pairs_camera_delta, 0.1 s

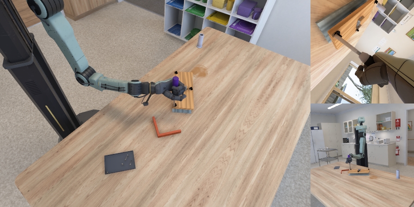R 156 -33 986, 81 48 -34, 59 -63 51, 0, tips 44 76 123, 27 49 77, 7 48 77, -13 45 71. Base. Camera 945, 0 -63 -78

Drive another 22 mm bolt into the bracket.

position x=+0 y=+2 z=+2 rotation rx=-1.0 ry=+0.0 rz=-0.2 thumb thumb_x=+0 thumb_y=+1 thumb_z=-1 index index_x=+0 index_y=+7 index_z=-7 middle middle_x=+0 middle_y=+8 middle_z=-5 ring ring_x=+0 ring_y=+2 ring_z=-2
